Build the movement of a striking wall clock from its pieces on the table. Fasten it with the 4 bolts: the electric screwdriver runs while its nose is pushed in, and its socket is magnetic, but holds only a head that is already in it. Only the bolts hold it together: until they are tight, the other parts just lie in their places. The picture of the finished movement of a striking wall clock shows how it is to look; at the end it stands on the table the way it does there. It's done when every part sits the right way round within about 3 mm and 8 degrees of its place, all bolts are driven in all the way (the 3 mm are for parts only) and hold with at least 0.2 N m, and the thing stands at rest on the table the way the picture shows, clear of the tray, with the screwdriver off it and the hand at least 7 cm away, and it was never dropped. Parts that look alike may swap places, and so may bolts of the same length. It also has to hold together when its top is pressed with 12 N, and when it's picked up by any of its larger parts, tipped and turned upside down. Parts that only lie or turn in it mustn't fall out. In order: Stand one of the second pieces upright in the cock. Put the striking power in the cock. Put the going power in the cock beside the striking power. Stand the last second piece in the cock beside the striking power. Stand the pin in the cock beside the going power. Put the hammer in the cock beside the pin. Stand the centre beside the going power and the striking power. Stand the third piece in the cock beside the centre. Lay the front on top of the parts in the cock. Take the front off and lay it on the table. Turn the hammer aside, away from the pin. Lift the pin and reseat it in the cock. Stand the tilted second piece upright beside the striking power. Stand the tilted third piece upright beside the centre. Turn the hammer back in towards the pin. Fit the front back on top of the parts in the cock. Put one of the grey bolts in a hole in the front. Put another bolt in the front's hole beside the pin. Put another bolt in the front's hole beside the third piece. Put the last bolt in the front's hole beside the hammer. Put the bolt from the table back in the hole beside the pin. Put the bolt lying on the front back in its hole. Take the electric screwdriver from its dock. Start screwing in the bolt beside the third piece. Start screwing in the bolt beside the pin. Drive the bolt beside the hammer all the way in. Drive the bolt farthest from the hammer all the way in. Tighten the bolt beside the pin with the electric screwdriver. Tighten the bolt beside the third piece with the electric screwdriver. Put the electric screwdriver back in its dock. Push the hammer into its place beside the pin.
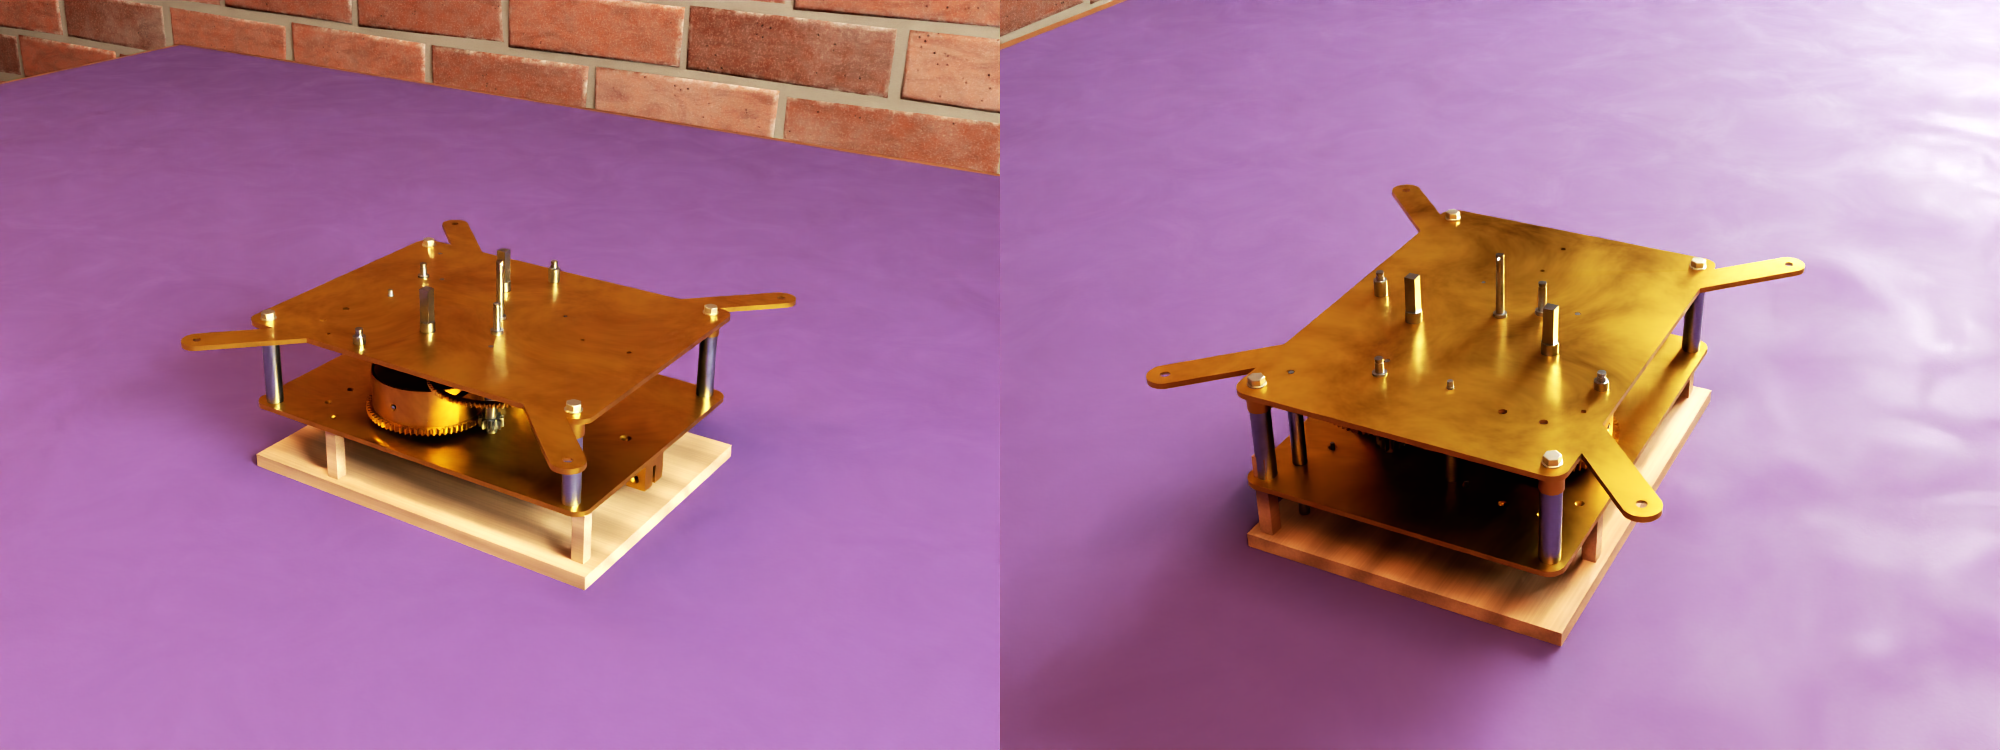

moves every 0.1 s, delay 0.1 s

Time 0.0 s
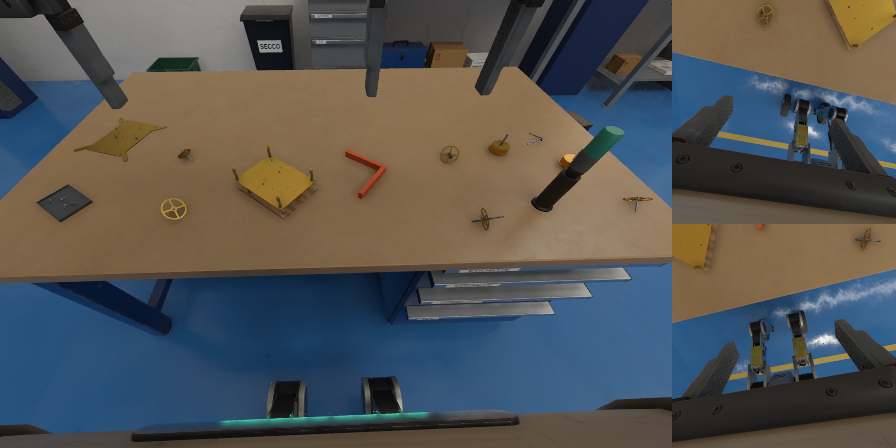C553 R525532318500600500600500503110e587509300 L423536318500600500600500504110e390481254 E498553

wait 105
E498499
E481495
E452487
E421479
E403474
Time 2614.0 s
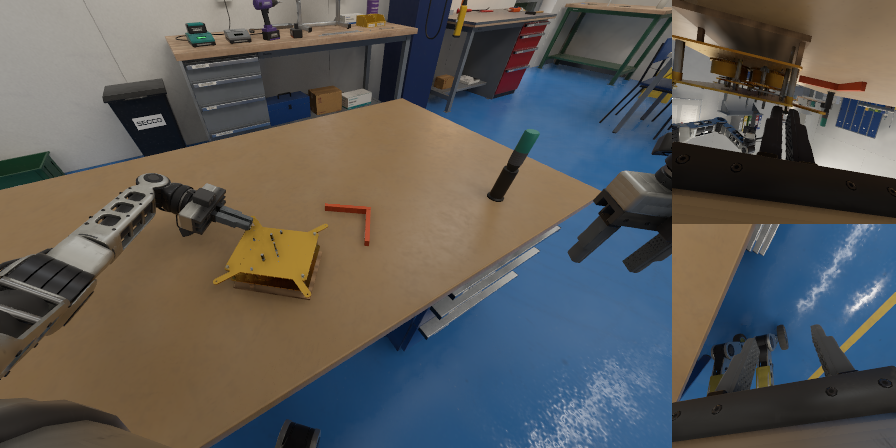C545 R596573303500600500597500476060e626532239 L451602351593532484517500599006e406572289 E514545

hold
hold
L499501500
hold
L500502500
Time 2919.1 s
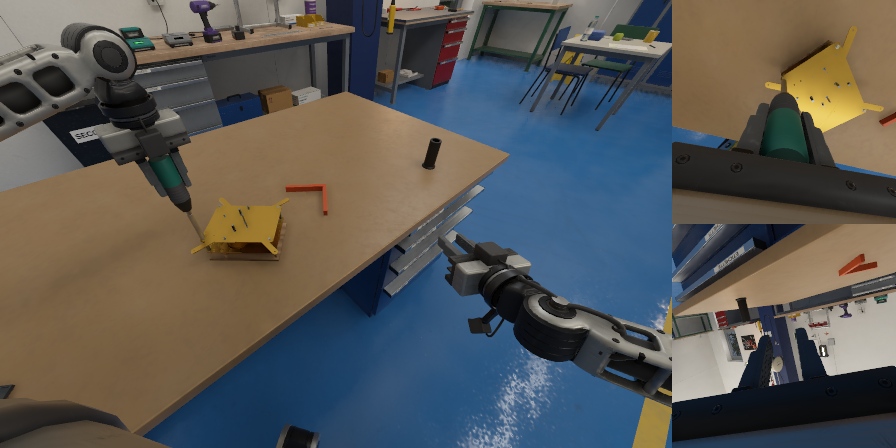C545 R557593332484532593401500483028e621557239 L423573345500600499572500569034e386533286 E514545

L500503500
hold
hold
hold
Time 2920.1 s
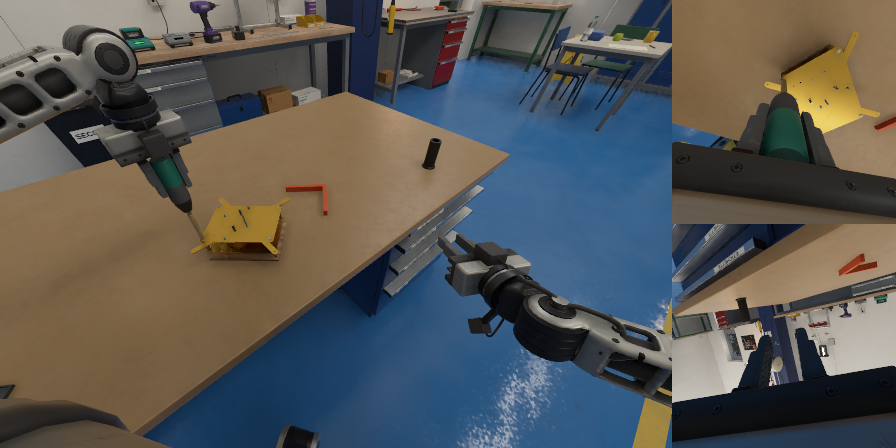C545 R557593332484532593401500483028e621557239 L423573345500600500566500575034e386533286 E514545

L500502499500482500500
L500502500499483500500
L499502500499483500500
L499502500499482500500e499497499
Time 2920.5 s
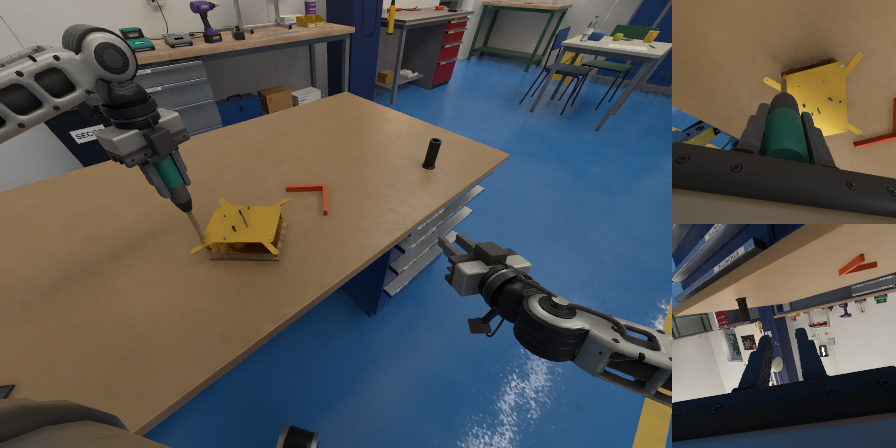C545 R557593332484532593401500483028e621557239 L423573345500600500545500590034e386533286 E514545

L499502499500482500500
L499501499500483500500
L499501500499483500500
L500501500499482500500
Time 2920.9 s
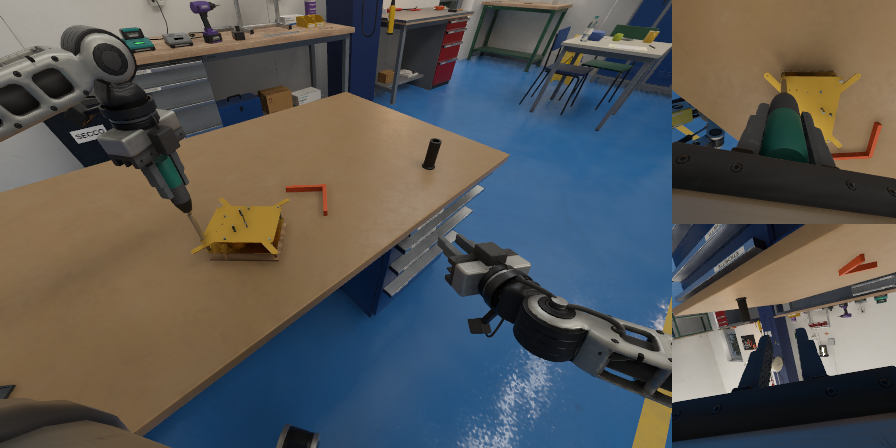C545 R557593332484532594401500483028e621557239 L423573345500600500520500598034e386532285 E514545

L500501500500483500500
L500502499500483500500
L499502499500483500500
L499502500499485500500
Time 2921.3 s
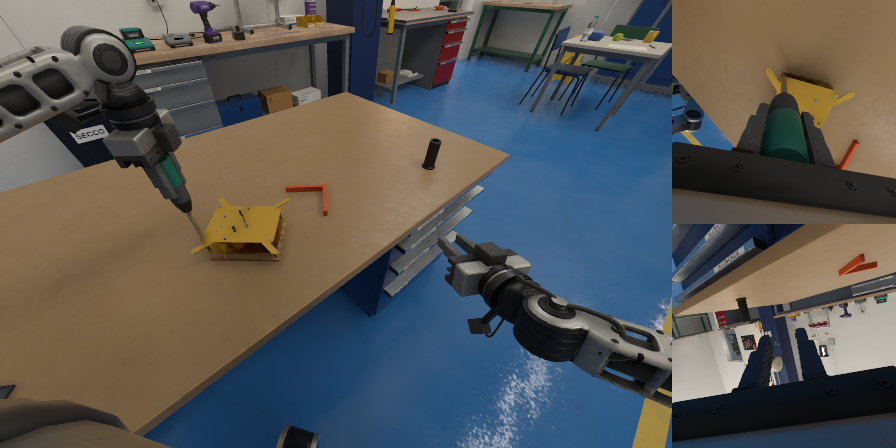C545 R557593332484532593401500483028e621557239 L423573345500600500493500600034e386533285 E514545

L499502500499489500500
hold
hold
hold
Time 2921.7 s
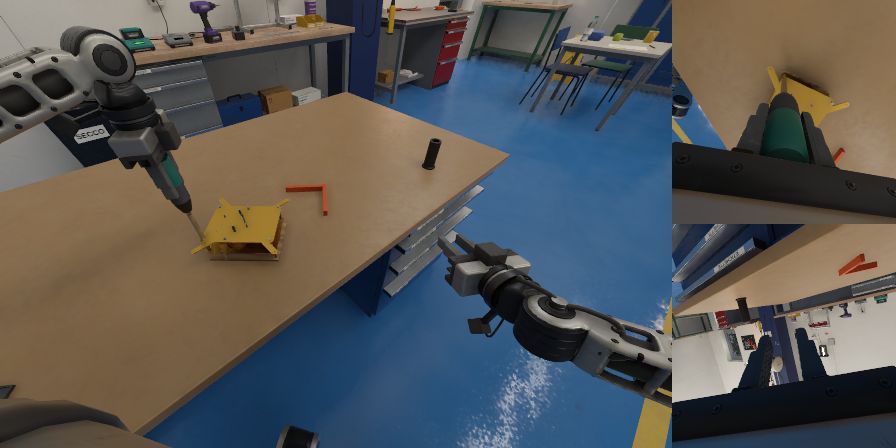C545 R557593332484532594401500483028e621557239 L423573345501600500480500598034e385533285 E514545

hold
hold
hold
hold
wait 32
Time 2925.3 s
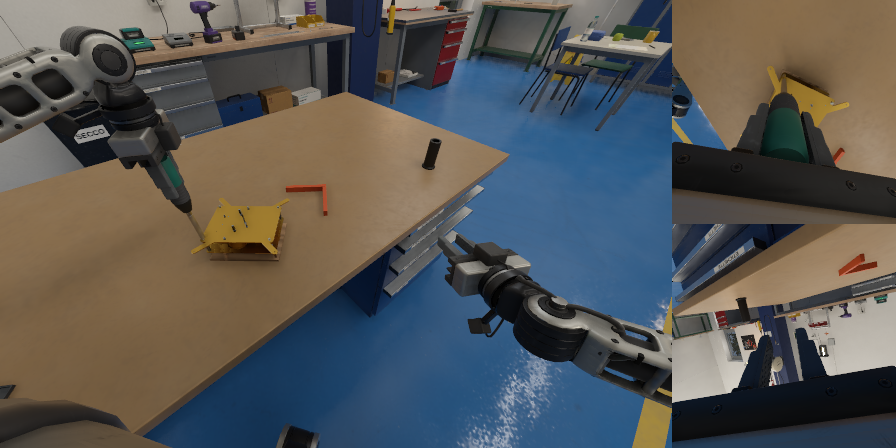C545 R557593332484532594401500483028e621557239 L423573345501600500480500598034e385533285 E514545

hold
hold
hold
hold
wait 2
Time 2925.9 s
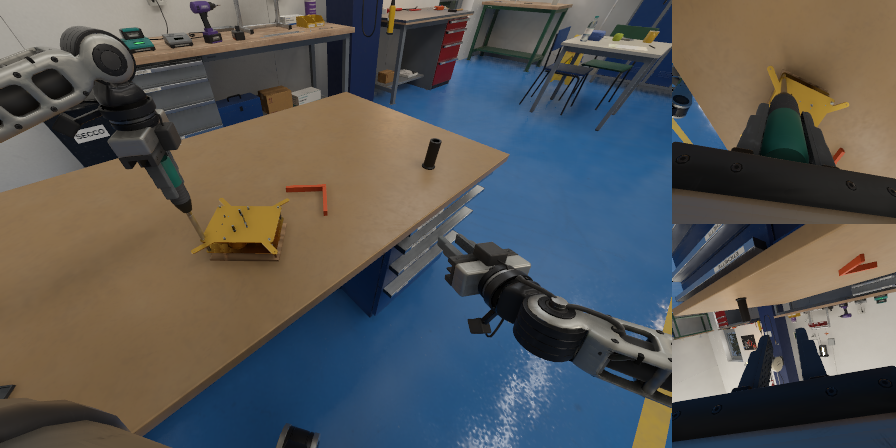C545 R557593332484532594401500483028e621557239 L423573345501600500480500598034e385533285 E514545

hold
hold
hold
hold
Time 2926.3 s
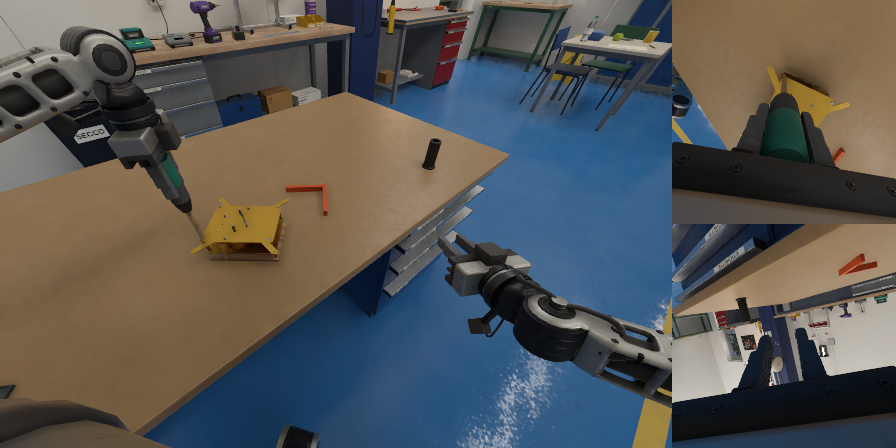C545 R557593332484532594401500483028e621557239 L423573345501600500480500598034e385533285 E514545

hold
hold
hold
hold
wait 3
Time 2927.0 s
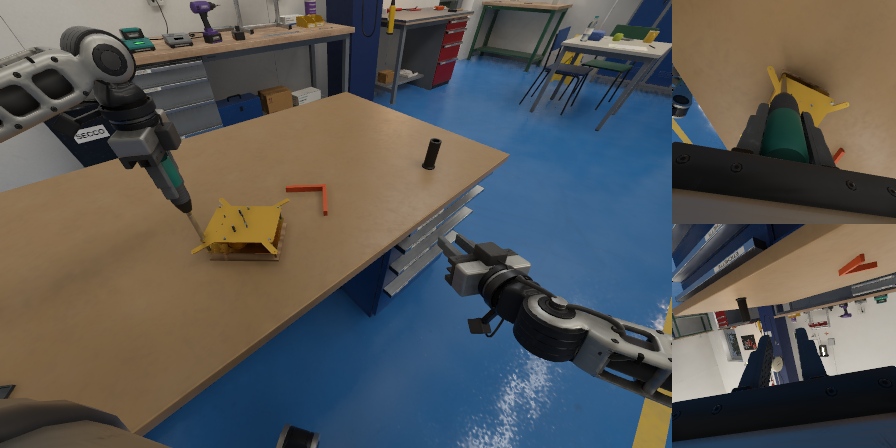C545 R557593332484532594401500483028e621557239 L423573345501600500480500598034e385533285 E514545

hold
hold
hold
hold
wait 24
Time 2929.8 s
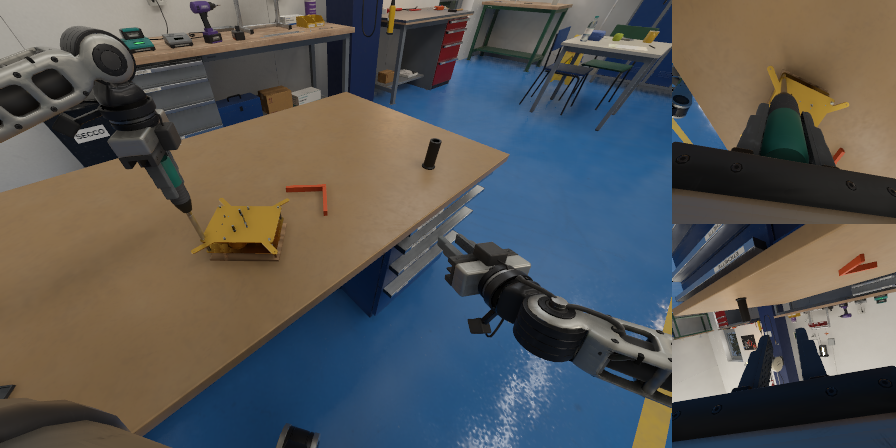C545 R557593332484532594401500483028e621557239 L423573345501600500480500598034e385533285 E514545

hold
hold
hold
hold
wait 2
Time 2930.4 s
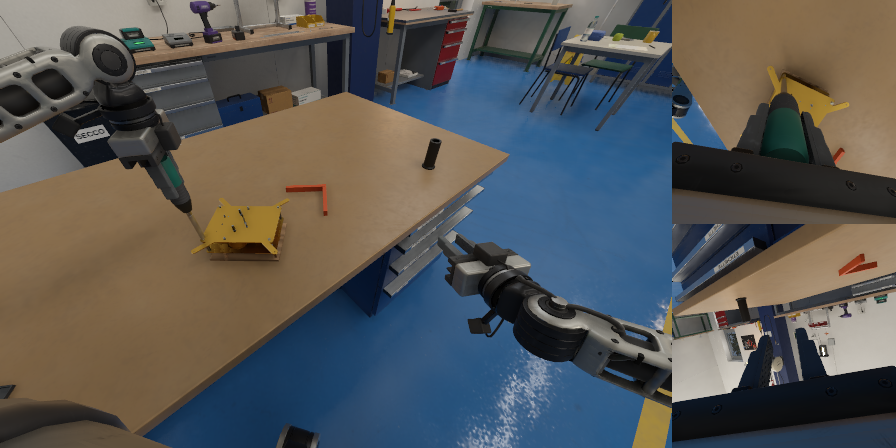C545 R557593332484532594401500483028e621557239 L423573345501600500480500598034e385533285 E514545

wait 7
L500501500
L500499499
L500498499500503500500
L499498499500509500500
L499498500500513500500
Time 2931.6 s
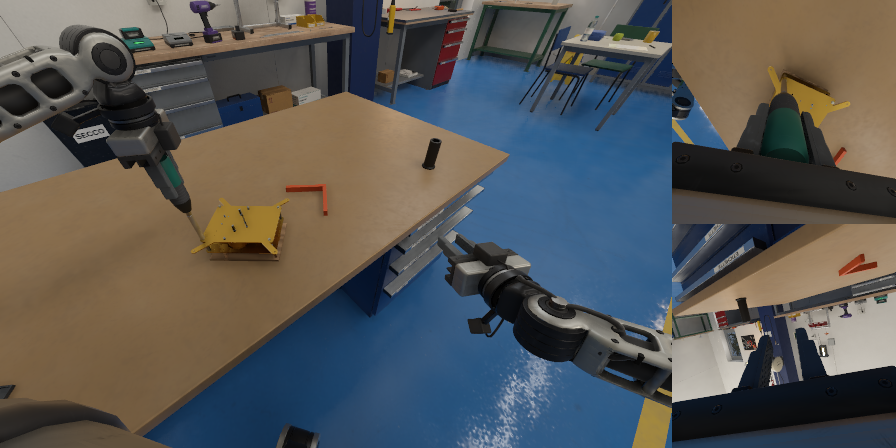C545 R557594332484532593401500483028e621557238 L423573345501600500484500599034e386533285 E514545

L500498500500515500500
L500498500500516500500
L500498500500516500500
L500499501500516500500
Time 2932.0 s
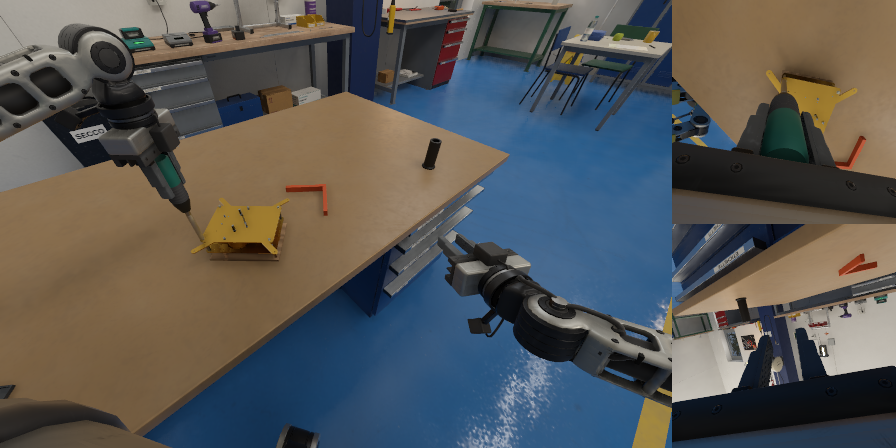C545 R557593332484532593401500483028e621557238 L423573345500600499507500600034e386533285 E514545

L500499501500516500500
L500499500500516500500
L500499500500513500500
L500500500500510500500
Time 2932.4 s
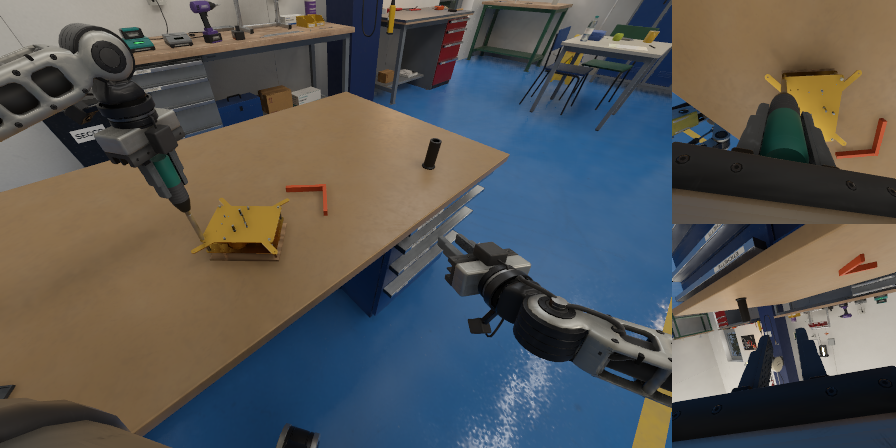C545 R557593332484532593401500483028e621557238 L423573345500600499528501596034e386533285 E514545

L500502500
L500503500
hold
hold
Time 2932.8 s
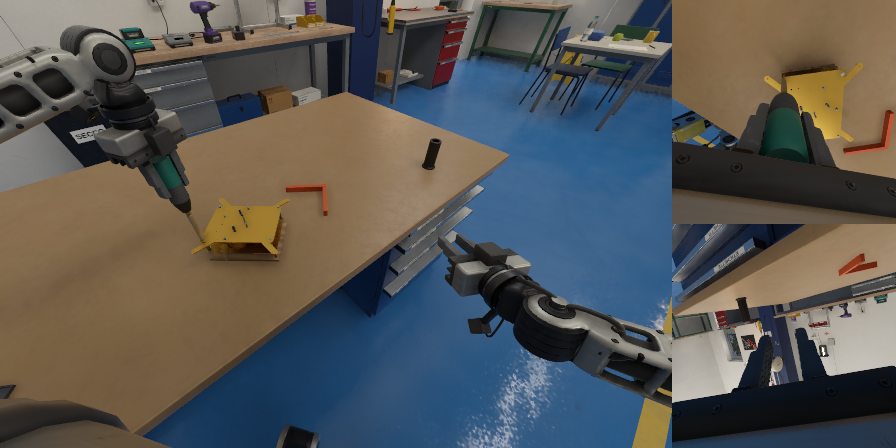C545 R557593332484532594401500483028e621557239 L423573345500600499536500593034e386533285 E514545

hold
hold
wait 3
L500502500500498500500
L500502500500492500500
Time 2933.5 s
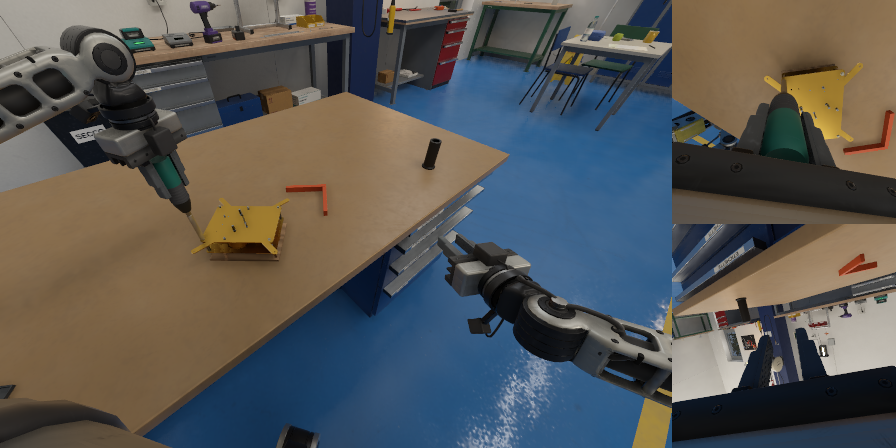C545 R557594332484532593401500483028e621557239 L423573345501600499536500593034e386533285 E514545

L500502500500487500500
L500501500500485500500
L500501500500484500500
L500502500500483500500e499497499
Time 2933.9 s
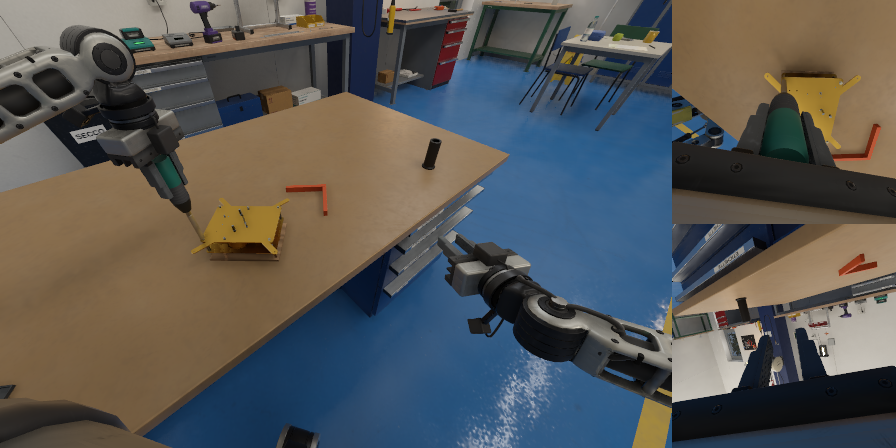C545 R557593332484532593401500483028e621557239 L423573345501600500518500598034e386533285 E514545

L500502500500484500500
L500501500500484500500
L501502500500484500500
L501501500500485500500
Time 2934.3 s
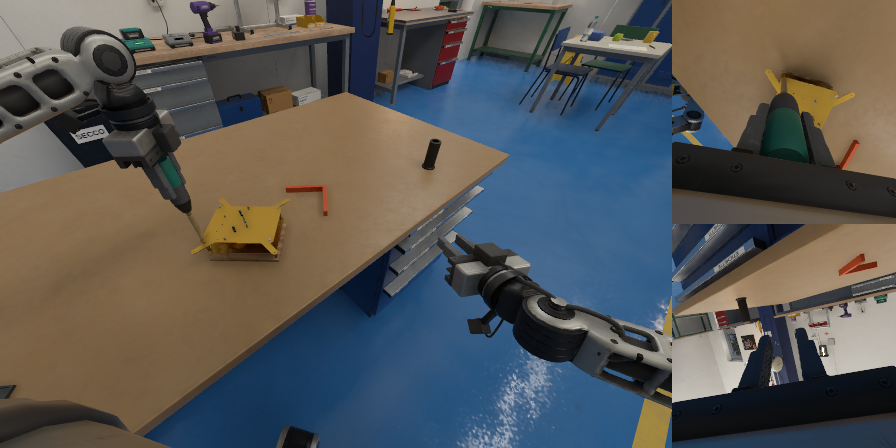C545 R557594332484532594401500483028e621557239 L423574345500600500494500600034e385533285 E514545

L501501499500488500500
hold
hold
hold
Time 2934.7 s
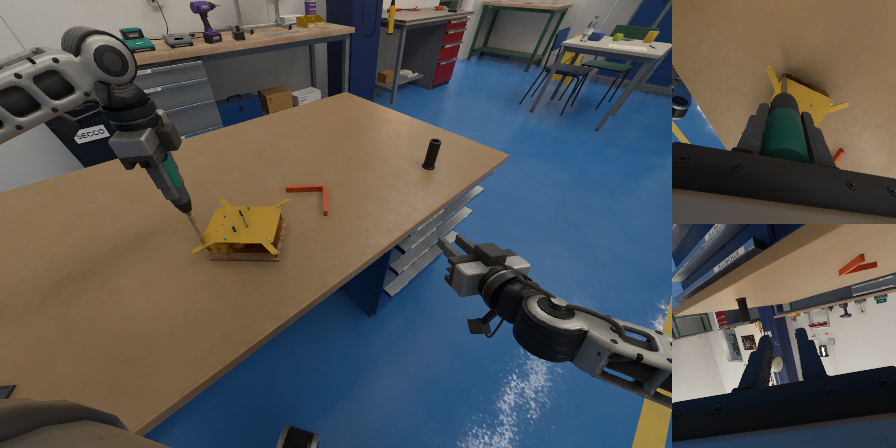C545 R557594332484532593401500483028e621557239 L423574345500600500480500598034e385533285 E514545

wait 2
L500501500
L500498500499501499500
L500496500499503499500
L500496500500508500500
L500497500500513500500
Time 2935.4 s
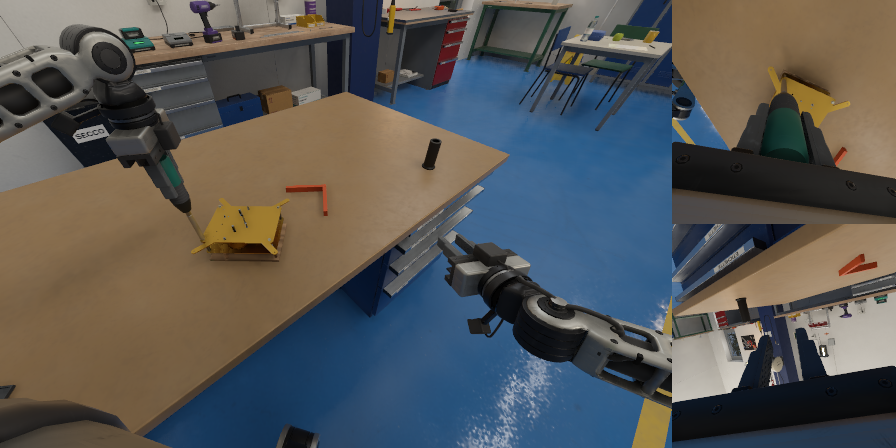C545 R557594332484532593401500483028e621557238 L423573345501600499484501599034e386533285 E514545

L501498500500516500500
L500499500500516500500
L500500500500516500500
L500500500500517500500
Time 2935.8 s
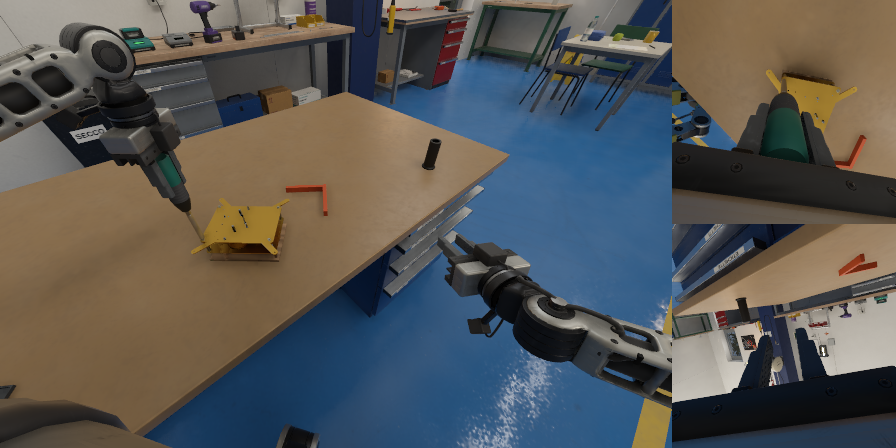C545 R557594332484532593401500483028e621557238 L423573345500600499507501600034e386533285 E514545

L500499500500517500500
L500499499500516500500
L501499499500516500500
L501499500500517500500
